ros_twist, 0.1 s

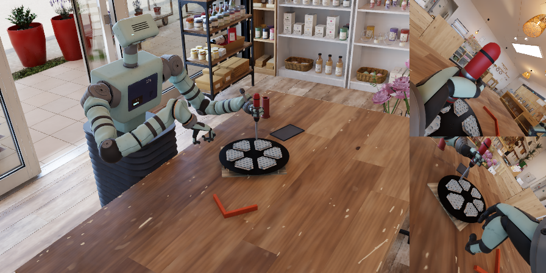R 503 -59 165, 0 0 -100, 64 77 0, 18, tips 14 18 91, 14 60 92, 5 36 62. L 561 213 191, 17 -98 6, -98 -17 -4, 0, tips 30 -55 85, 17 -30 60, 5 -29 59. Base. Camera 1446 -1197 1007, -56 68 -48, 79 60 -7

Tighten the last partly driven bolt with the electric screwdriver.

right_twist: {linear: {x: 0.000, y: 0.000, z: 0.000}, angular: {x: 0.00, y: 0.00, z: 0.00}}
right_gripper: {position: 0.018}
right_thumb: {thumb_x: 0.000, thumb_y: 0.000, thumb_z: 0.000}
right_index: {index_x: 0.000, index_y: 0.000, index_z: 0.000}
right_middle: {middle_x: 0.000, middle_y: 0.000, middle_z: 0.000}
left_twist: {linear: {x: 0.002, y: 0.006, z: -0.014}, angular: {x: 0.00, y: 0.00, z: 0.00}}
left_gripper: {position: 0.000}
left_thumb: {thumb_x: 0.000, thumb_y: 0.000, thumb_z: 0.000}
left_index: {index_x: 0.000, index_y: 0.000, index_z: 0.000}
left_middle: {middle_x: 0.000, middle_y: 0.000, middle_z: 0.000}
cmd_vel: {linear: {x: 0.000, y: 0.000}, angular: {z: 0.00}}
